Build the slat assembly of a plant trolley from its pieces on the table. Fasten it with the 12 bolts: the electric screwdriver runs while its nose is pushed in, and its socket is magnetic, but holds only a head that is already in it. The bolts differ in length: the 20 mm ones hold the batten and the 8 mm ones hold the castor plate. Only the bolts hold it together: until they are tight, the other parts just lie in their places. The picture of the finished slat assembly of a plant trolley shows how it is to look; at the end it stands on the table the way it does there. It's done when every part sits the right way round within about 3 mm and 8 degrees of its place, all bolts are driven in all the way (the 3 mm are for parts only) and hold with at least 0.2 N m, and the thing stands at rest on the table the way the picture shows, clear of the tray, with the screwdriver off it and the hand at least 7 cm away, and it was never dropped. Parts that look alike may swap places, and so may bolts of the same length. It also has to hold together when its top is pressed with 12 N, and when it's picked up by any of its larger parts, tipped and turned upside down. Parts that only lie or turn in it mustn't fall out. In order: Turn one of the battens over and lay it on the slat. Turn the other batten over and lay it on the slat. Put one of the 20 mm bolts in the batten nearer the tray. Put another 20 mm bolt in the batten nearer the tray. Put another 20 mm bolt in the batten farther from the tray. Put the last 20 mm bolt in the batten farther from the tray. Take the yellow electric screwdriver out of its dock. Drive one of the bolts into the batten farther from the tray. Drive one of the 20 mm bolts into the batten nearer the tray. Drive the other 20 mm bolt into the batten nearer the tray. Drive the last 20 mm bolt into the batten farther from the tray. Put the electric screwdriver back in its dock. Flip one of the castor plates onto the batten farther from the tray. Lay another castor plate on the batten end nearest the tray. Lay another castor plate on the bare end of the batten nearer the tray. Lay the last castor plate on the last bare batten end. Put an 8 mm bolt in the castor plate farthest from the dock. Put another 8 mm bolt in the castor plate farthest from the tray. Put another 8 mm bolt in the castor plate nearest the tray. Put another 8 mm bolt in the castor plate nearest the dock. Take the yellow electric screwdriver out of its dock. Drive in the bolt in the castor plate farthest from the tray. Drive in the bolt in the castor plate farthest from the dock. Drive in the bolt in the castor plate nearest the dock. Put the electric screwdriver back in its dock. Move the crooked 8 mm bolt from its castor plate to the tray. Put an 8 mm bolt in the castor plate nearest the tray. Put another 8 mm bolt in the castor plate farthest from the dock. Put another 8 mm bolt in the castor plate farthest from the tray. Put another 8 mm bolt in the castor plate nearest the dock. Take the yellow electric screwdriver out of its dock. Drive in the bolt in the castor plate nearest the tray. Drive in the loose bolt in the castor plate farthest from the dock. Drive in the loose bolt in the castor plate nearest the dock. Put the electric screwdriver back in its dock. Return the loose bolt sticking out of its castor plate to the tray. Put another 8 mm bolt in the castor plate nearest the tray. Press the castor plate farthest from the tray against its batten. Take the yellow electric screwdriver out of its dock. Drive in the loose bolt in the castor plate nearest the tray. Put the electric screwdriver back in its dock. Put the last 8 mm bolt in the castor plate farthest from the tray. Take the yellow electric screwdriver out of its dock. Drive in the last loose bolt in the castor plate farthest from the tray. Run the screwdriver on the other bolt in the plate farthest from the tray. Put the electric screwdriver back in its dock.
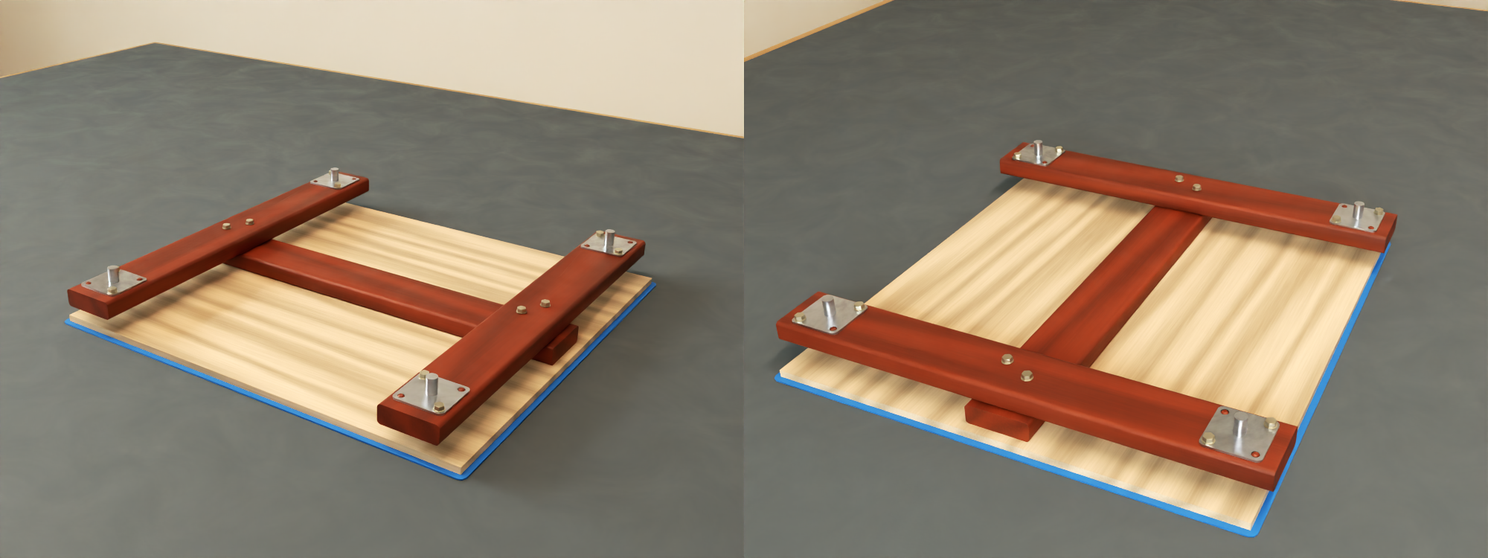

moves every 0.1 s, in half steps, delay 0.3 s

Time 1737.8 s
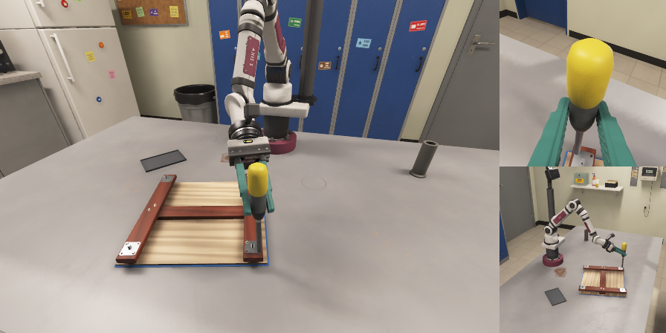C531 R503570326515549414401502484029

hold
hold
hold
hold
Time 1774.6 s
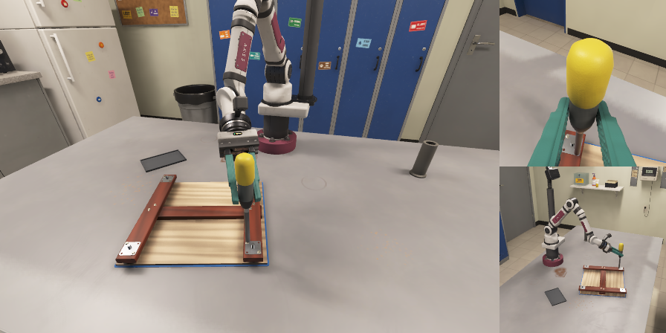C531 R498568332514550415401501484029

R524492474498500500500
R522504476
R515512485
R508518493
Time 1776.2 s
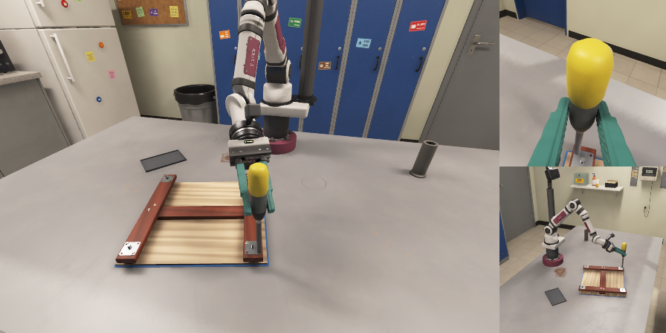C531 R503570326514549414401501484029

R500506500
hold
R498508500
hold
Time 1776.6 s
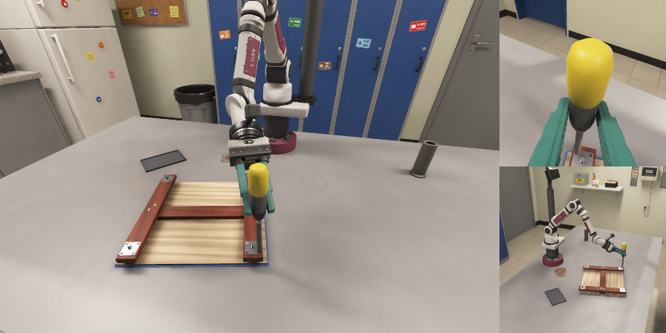C531 R503570326514549414401501484029

R500506500
hold
hold
hold
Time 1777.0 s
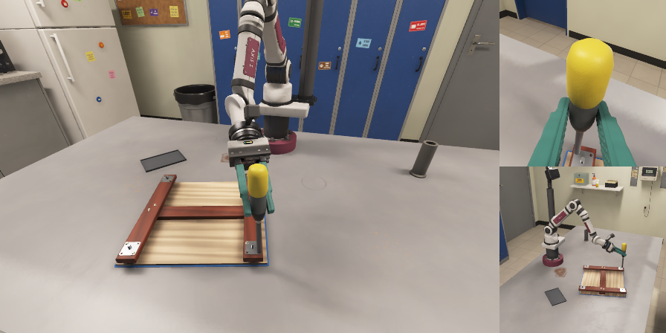C531 R503571326515549414401502484029

hold
hold
hold
hold
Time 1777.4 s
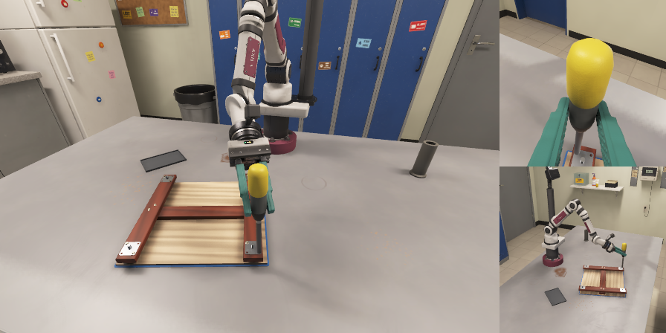C531 R503571326515549414401502484029

hold
hold
hold
hold
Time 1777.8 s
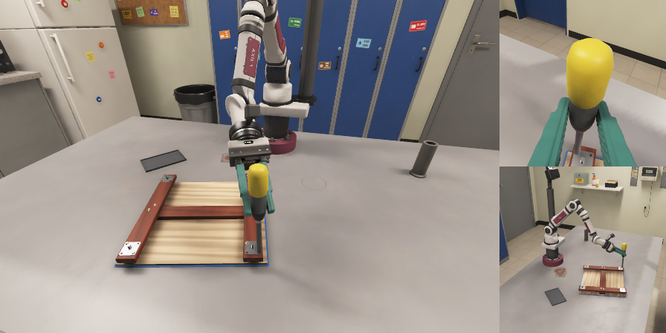C531 R503571326515549414401502484029

hold
hold
hold
hold
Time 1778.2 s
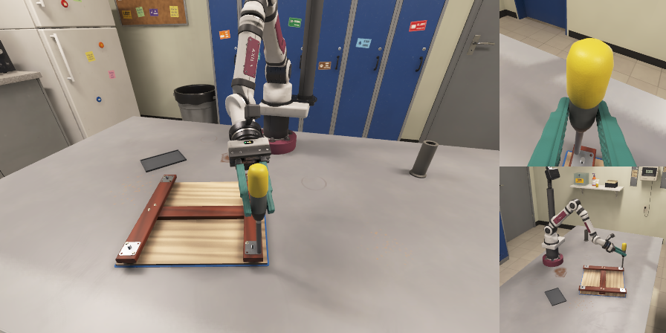C531 R503571326515549414401502484029

hold
hold
hold
hold
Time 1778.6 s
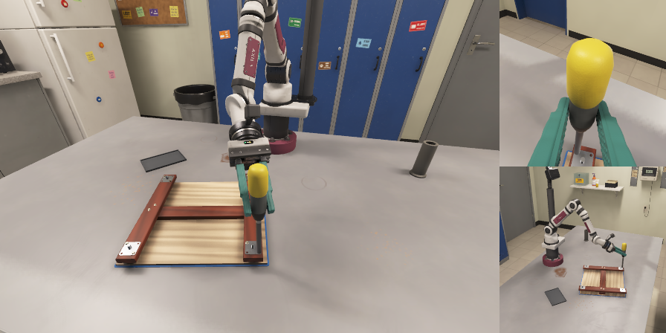C531 R503571326515549414401502484029

hold
hold
hold
hold
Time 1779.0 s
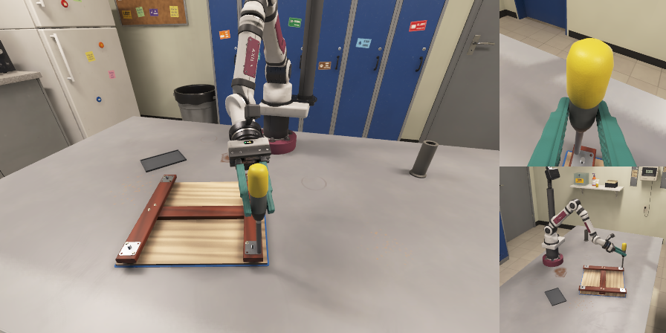C531 R503571326515549414401502484029

hold
hold
hold
hold
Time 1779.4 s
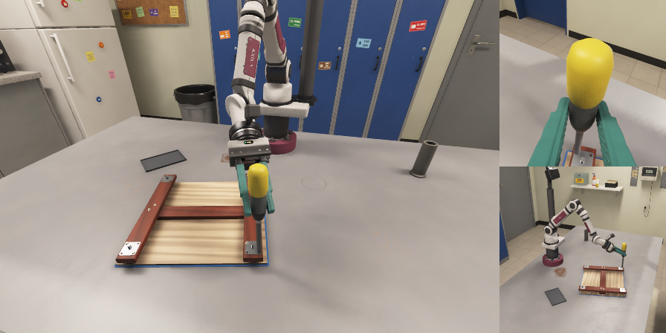C531 R503571326515549414401502484029

hold
hold
hold
hold
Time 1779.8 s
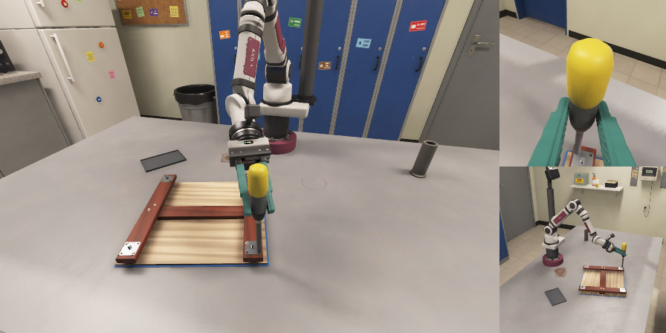C531 R503571326515549414401502484029

hold
hold
hold
hold
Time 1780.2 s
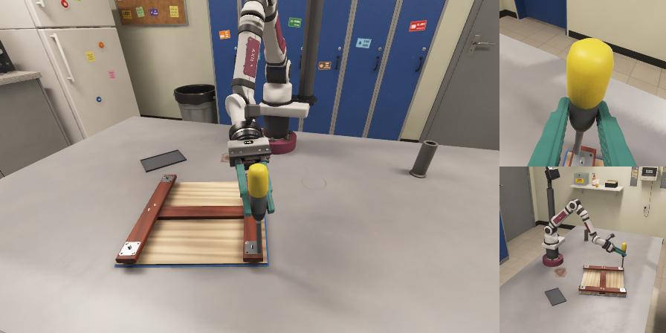C531 R503571326515549414401501484029

hold
hold
hold
hold
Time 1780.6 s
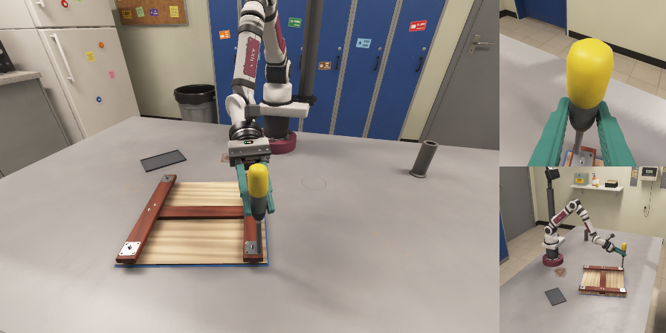C531 R503571326515549414401501484029

hold
hold
hold
hold
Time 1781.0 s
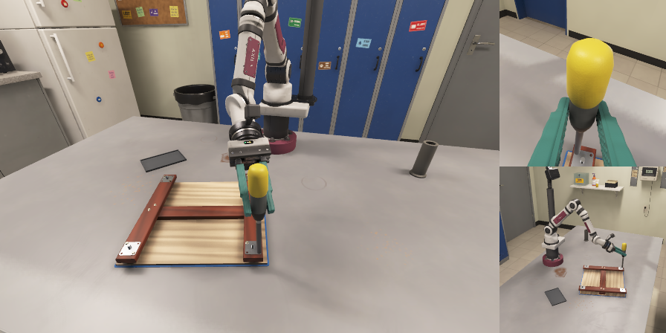C531 R503571326515549414401501484029

hold
hold
hold
hold
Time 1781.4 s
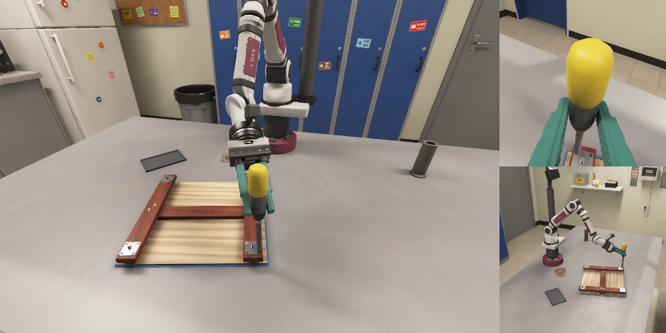C531 R503571326515549414401501484029

hold
hold
hold
hold
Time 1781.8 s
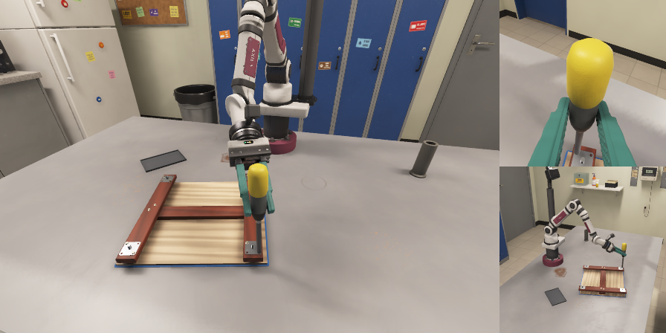C531 R503571326514549414401501484029

hold
hold
hold
hold
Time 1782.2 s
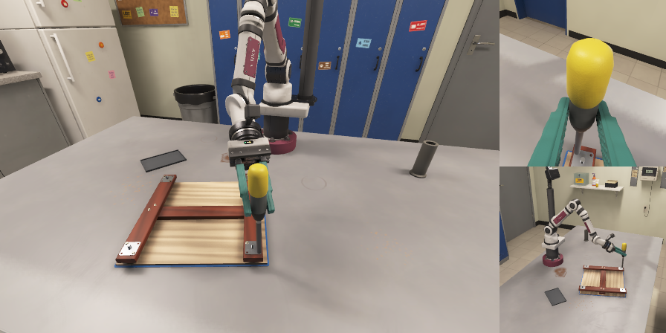C531 R503571326514549414401501484029

hold
hold
hold
hold
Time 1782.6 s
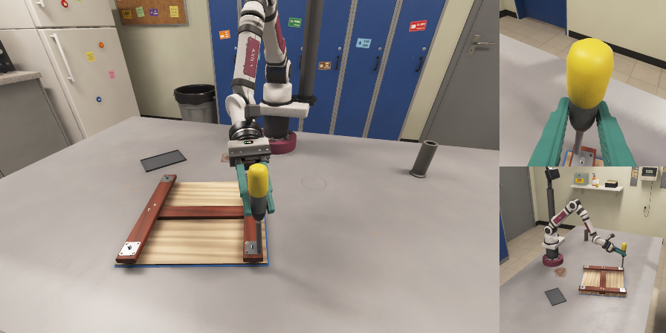C531 R503571326514549414401501484029

hold
hold
hold
hold
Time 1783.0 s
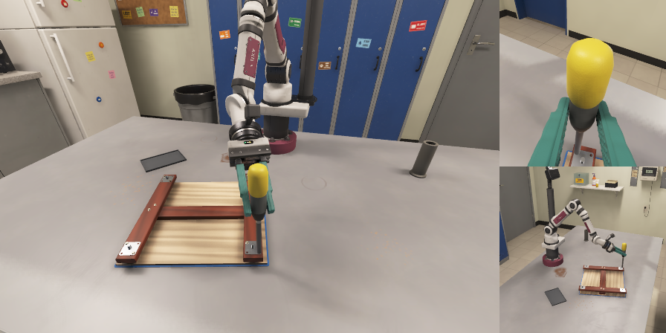C531 R503571326514549414401501484029

hold
hold
hold
hold
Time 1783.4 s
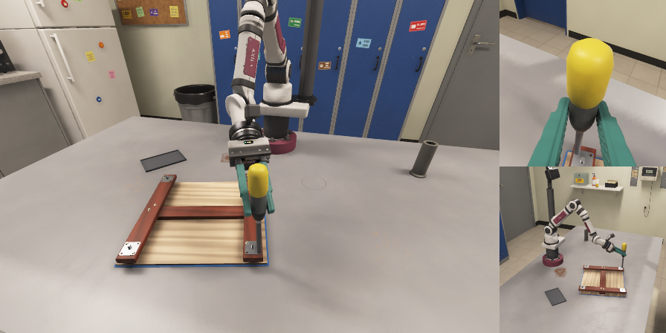C531 R503571326514549414401501484029

R500504500
R500502500
R500500502
R500496502
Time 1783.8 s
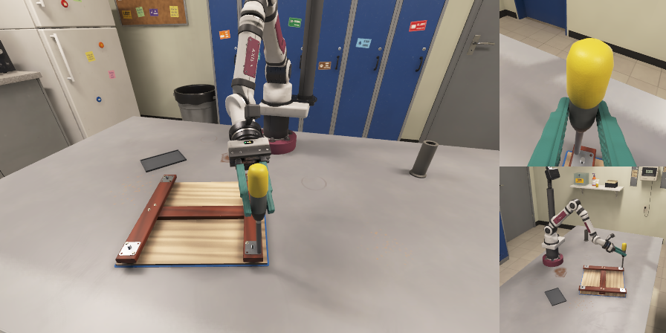C531 R503570326514549414401501484029

R500490500
R496482498
R488474499500502500500
R472472498500504500500
